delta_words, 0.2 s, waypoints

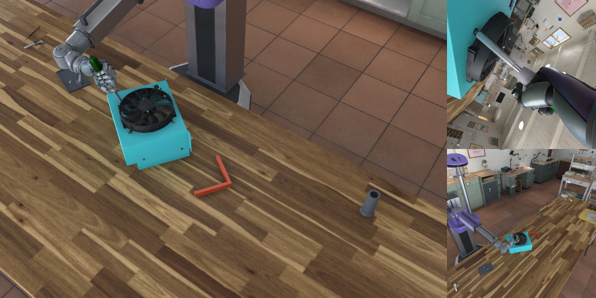R -373 1081 1136, 34 9 -94, 94 -14 33, 0, tips 35 65 102, 18 32 75, 6 29 74, -8 27 69, -18 29 64. Base. Camera 1344, 0 77 63, 100 0 0

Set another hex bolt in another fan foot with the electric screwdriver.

R left 1 up 1 away 2 tipaway 0t498503499i500499499m500501500r500500499l502500493 B500500500
